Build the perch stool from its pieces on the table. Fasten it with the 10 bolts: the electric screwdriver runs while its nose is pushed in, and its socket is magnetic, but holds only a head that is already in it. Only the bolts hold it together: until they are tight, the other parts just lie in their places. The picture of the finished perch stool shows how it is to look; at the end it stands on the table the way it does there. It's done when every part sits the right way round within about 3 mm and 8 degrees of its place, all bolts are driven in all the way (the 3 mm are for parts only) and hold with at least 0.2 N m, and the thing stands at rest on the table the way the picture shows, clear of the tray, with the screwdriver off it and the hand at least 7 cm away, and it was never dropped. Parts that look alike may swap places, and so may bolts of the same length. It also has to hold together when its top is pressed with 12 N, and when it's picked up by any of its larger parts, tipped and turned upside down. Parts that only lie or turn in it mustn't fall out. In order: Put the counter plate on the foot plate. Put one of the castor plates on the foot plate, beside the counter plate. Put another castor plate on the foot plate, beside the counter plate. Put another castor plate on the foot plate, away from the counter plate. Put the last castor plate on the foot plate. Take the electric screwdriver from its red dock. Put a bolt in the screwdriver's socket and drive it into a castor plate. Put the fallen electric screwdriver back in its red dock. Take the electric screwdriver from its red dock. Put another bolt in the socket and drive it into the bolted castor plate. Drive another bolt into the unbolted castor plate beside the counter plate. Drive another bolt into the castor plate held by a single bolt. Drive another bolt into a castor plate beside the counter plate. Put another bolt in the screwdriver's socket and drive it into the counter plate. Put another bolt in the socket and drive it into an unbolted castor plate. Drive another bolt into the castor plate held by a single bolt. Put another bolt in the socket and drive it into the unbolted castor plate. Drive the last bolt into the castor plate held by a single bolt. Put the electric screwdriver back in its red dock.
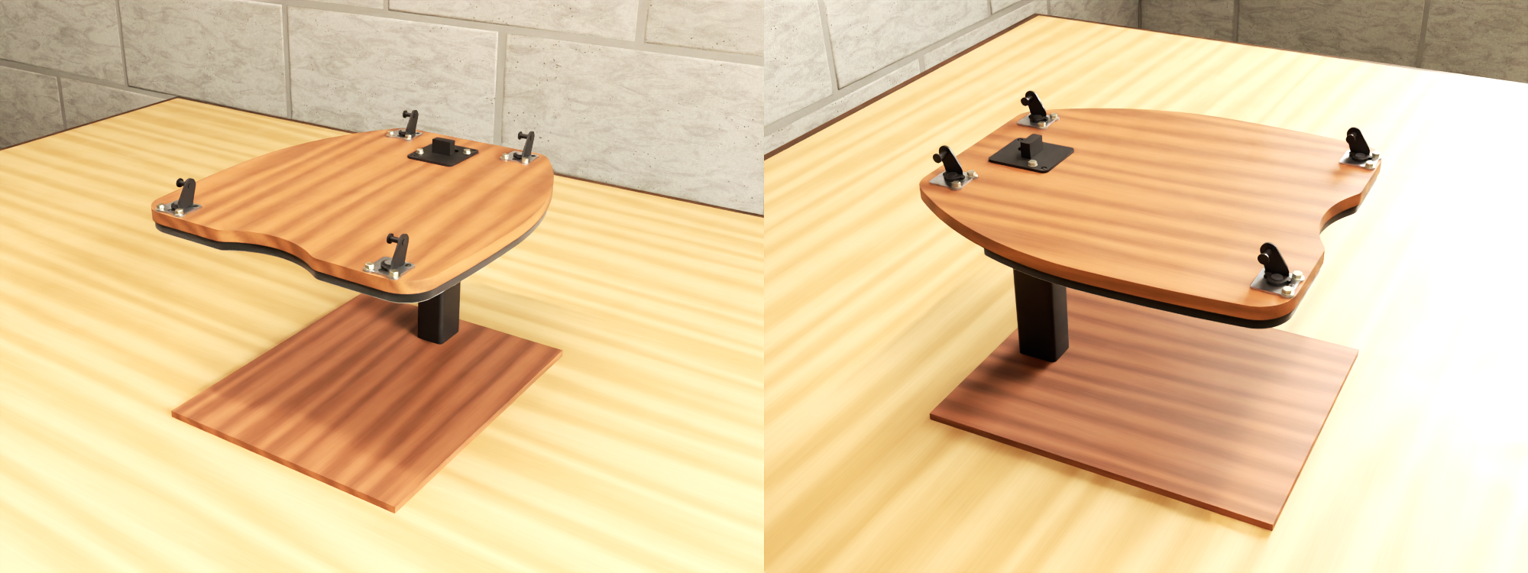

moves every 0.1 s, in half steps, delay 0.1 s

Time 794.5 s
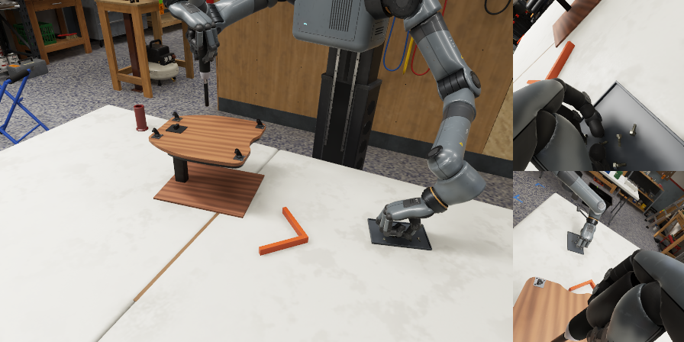C532 R468560491505600502582497443018t510528622i525564625m506561624r486543556e457554578 L588655425496600493596501472000t517465607i525442609m506456575r487460567e641579497

R592488459498480500500
R592490459500480500500
R590494459500480500500
R588498459500480498500
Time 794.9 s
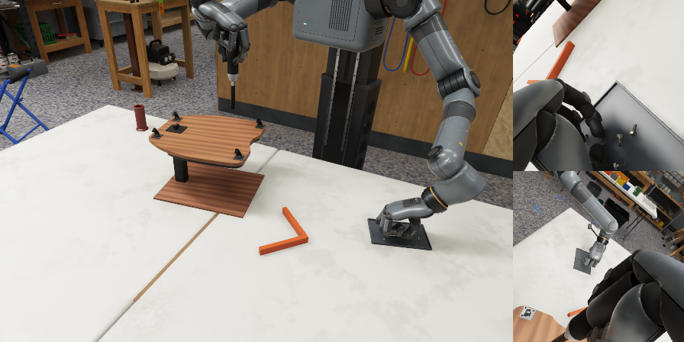C532 R488559482504600503590497457018t509528622i525564625m506561624r486543556e462553566 L588655425496600492596501472000t517465607i525442609m506456575r487460567e641579497

R586498458498480498500t508535485
R588498459498480500500
R588496461500480500500
R585496462500480500500
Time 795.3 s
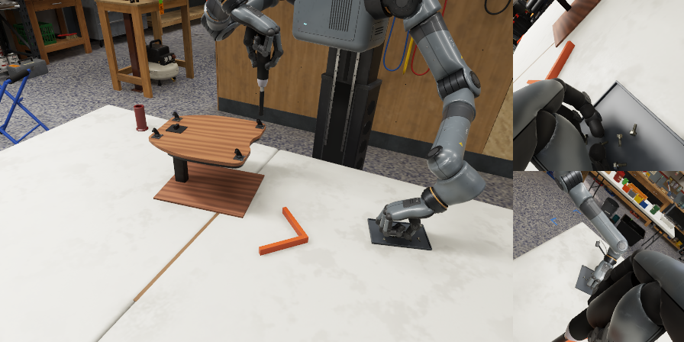C532 R507559472504600504596497471018t509528622i525564624m506561624r486543556e470549553 L588655425496600492596501472000t517465607i525442609m506456575r487460567e641579497

R579500465498482500500
R568506470498482500500e527472463
R555510477498480500500e516460472
R534516486498484500500e506466483
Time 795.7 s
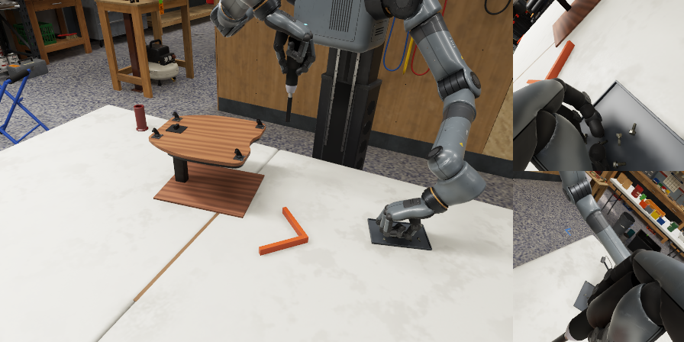C532 R523560465504600504599497486018t508528622i525564624m506561624r486543556e476543544 L588655425496600493596501472000t517465607i525442609m506456575r487460567e641580497

R517522492500490500500e499476494
R504516499500494498500
R500504500
hold
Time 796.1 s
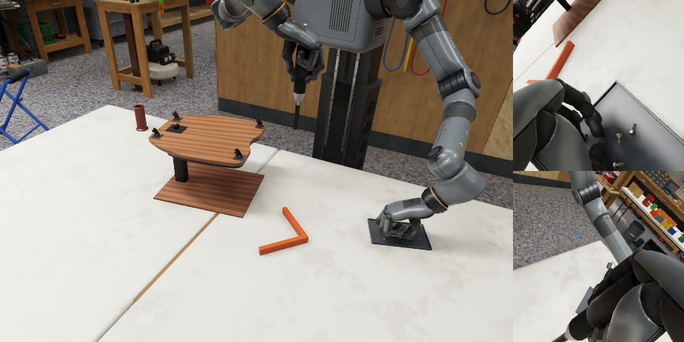C532 R525564464504600504600496492018t508528622i525564624m506561624r486543556e477540543 L588655425496600493596501472000t517465607i525442609m506456575r487460567e641580497

hold
hold
L500502500
hold
L500504502
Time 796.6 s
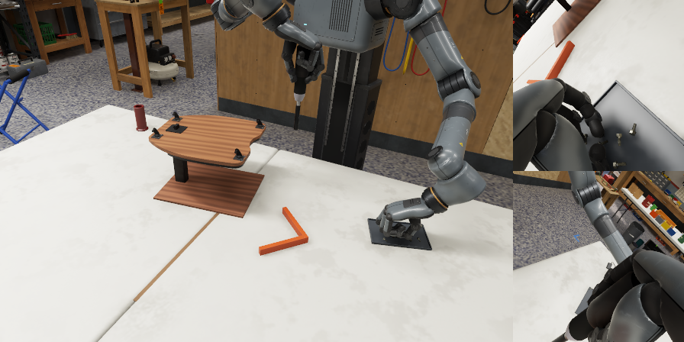C532 R525564464504600504600496492018t508528622i525564624m506561624r486543556e477540543 L588655425496600493596501472000t517465607i525442609m506456575r487460567e641580497

L502504502
L502504502
L502504500
hold
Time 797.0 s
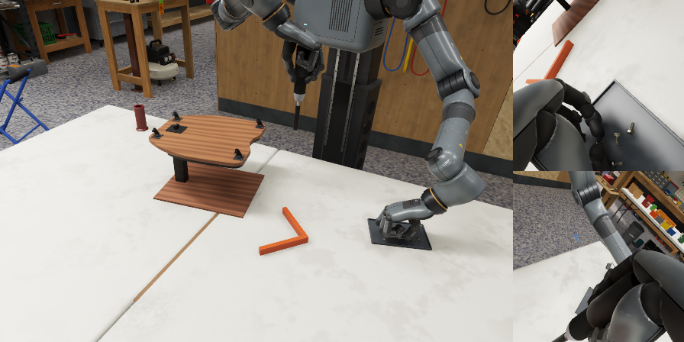C532 R525564464504600504600496492018t508528622i525564624m506561624r486543556e477540543 L588656425496600493596501472000t517465607i525442609m506456575r487460567e641580497

L500502500
L500500500
Li500499501
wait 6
Lt500495500i500505500
hold
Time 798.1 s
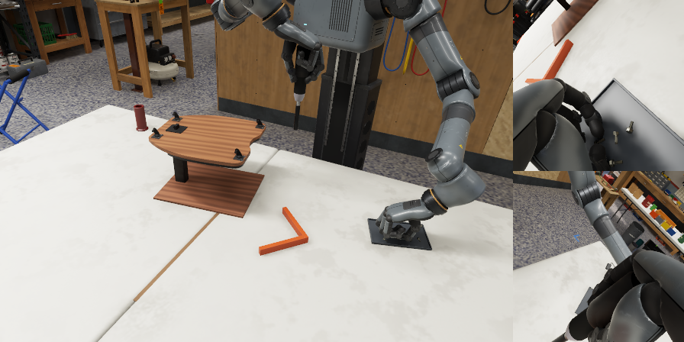C532 R525564464504600504600496492018t508528622i525564624m506561624r486543556e477540543 L588656425496600493596501472000t517465607i525443609m506456575r487460567e640580497

hold
Lt500497500i500504500
Lt500497500
Lt500501500i500501500
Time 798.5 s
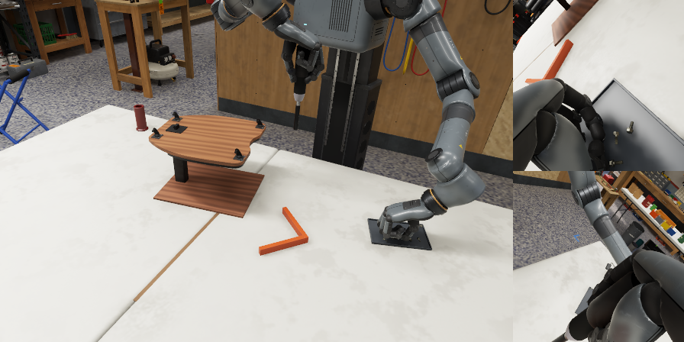C532 R525564464504600504600496492018t508528622i525564624m506561624r486543556e477540543 L588656425496600493596501472000t517460607i524448609m506456575r487460567e640580497

Lt500500499i500501499m500500498r500500498
Lt501499499i500502498m500500497r500500497
L500498500t501497499i500503498
L500494500m500500497r500500497
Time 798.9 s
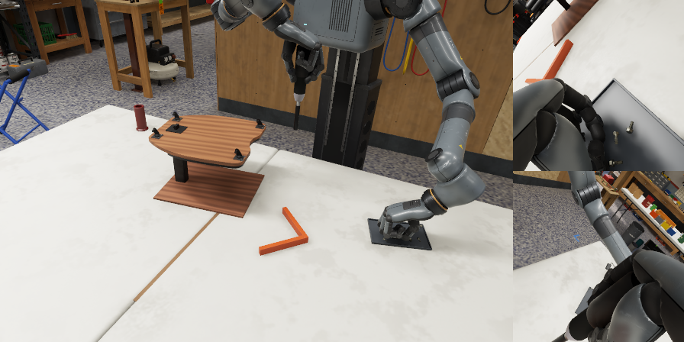C532 R525564464504600504600496492018t508528622i525564624m506561624r486543556e477540543 L588656425496600493596501472000t517460607i524448609m506456572r487460564e641580497

L500490500m500500497r500500497
L502488502m500500497r500500497
L502486502i500504498m500500497r500500497
L500484502m500500497r500499498
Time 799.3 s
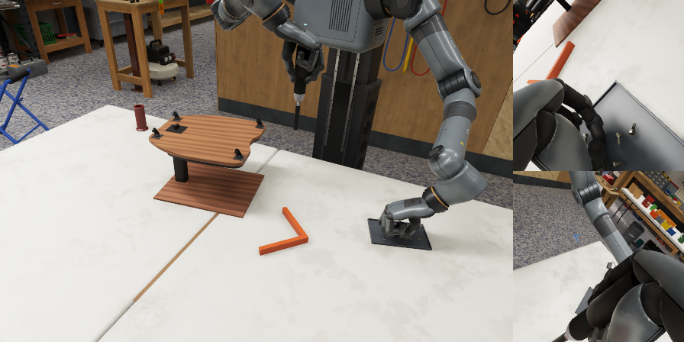C532 R525564464504600504600496492018t508528622i525564624m506561624r486543556e477540543 L588654425496600492596501472000t517460607i524448609m506456569r487460561e642579497

L500484502
L500486502r500499499
Lt501497499r500499499
L500498500
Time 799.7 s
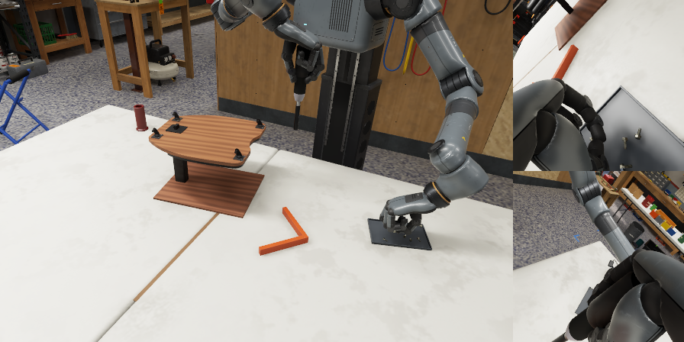C532 R525564464504600504600496492018t508528622i525564624m506561624r486543556e477540543 L588651425496600492596501472000t517460607i524449609m506456567r487458559e643579498

hold
hold
hold
hold
hold
hold
Rt509535486
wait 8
Lt500497499
hold
hold
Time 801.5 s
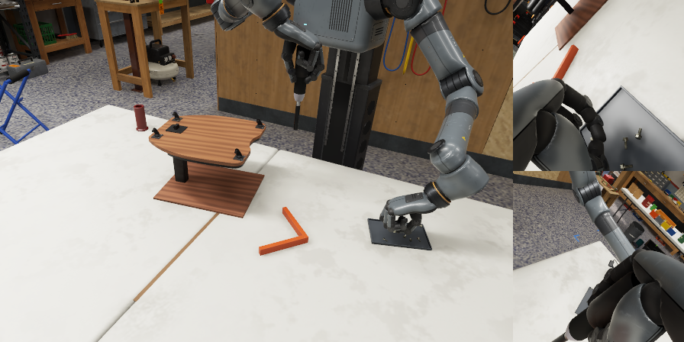C532 R525564464504600504600496492018t508528622i525564624m506561624r486543556e477540543 L588651425496600493596501472000t517460607i524449609m506456567r487458559e643579497

hold
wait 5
Lt501497499
hold
hold
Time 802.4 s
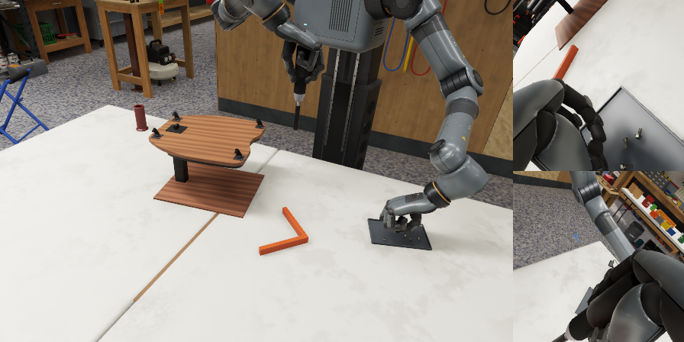C532 R525564464504600504600496492018t508528622i525564624m506561624r486543556e477540543 L588651425496600493596501472000t517460607i524449609m506456567r487458559e643579498

hold
hold
L500498502
L493490505499504506500
L487482508498508514500
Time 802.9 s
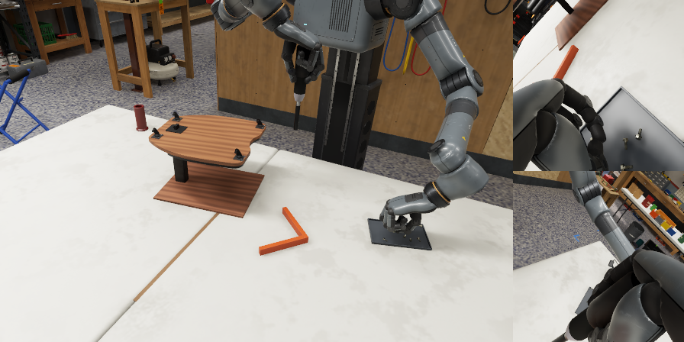C532 R525564464504600504600496492018t508528622i525564624m506561624r486543556e477540543 L588650425494600492596503471000t517459607i524449609m506456567r487458559e643579498

L476478515495512524500
L463478524492516531500
L452476532492518533500
L443474537494518533500
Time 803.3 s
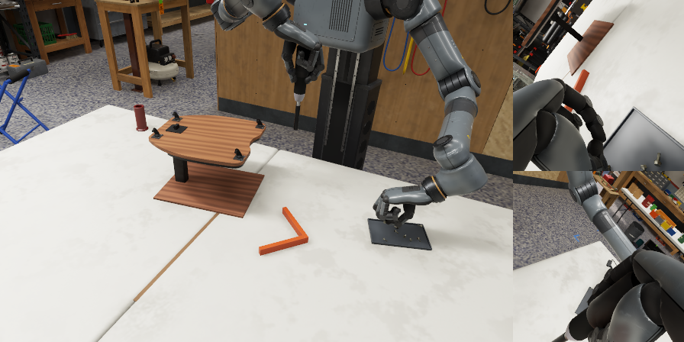C532 R525564464504600504600496492018t508528622i525564624m506561624r486543556e477540543 L579645430473596489589521459000t517459607i524449609m506456567r487458559e643581502

L439474539494518533500
L437474540494518533500
L439468539494518533500
L443462537494518533500
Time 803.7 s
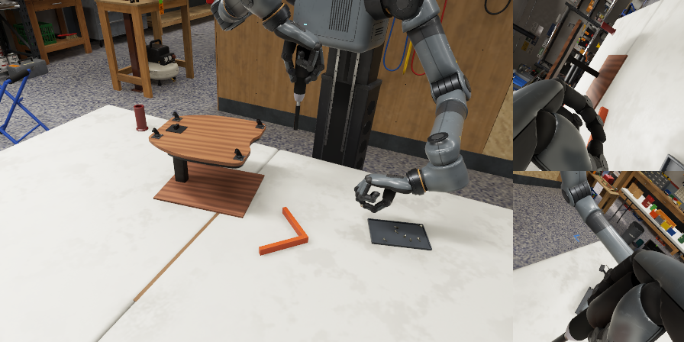C532 R525564464504600504600496492018t508528622i525564624m506561624r486543556e477540543 L565638439448585490575540447000t517459607i524449609m506456567r487458559e640585506

L447458540494518533500
L450456544494518533500t502497499
L452452542492518533500
L455450539494518533500
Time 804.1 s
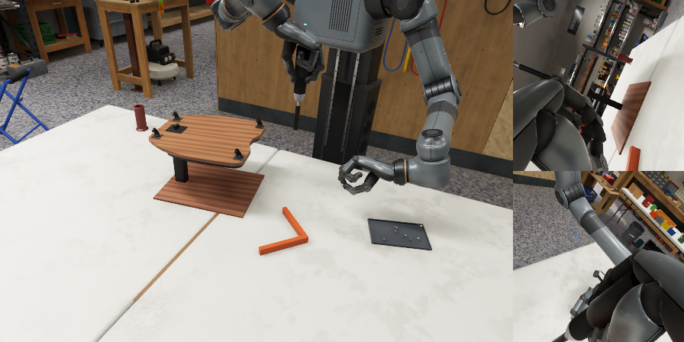C532 R525564464504600504600496492018t508528622i525564624m506561624r486543556e477540543 L553628448427568494555553435000t517459607i524449609m506456567r487458559e636589510

L457448537494518533500
L459448535494518533500
L459448535494518533500
L457452537494518533500
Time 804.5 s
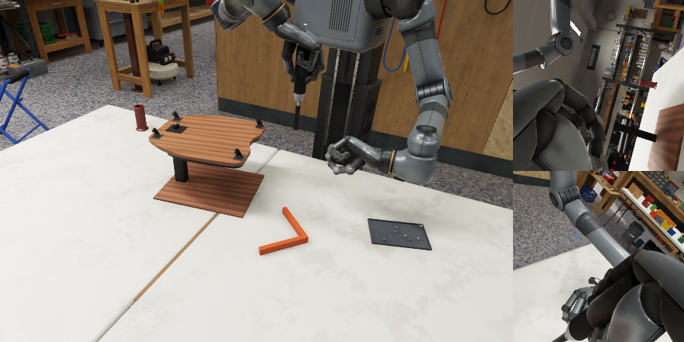C532 R525564464504600504600496492018t508528622i525564624m506561624r486543556e477540543 L543616456412548502531560426000t517459607i524449609m506456567r487458559e631592511

L458456533494518533500
L462462528492518533500
L467470522492518533500
L470476516494518533500
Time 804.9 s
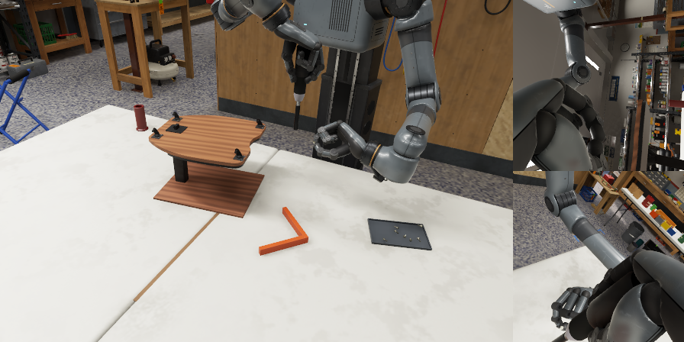C532 R525564464504600504600496492018t508528622i525564624m506561624r486543556e477540543 L535606463404524513504560420000t517459607i524449609m506456567r487458559e623594510

L470482510495516528500
L475488507496510520500
L485494504499506510500
hold
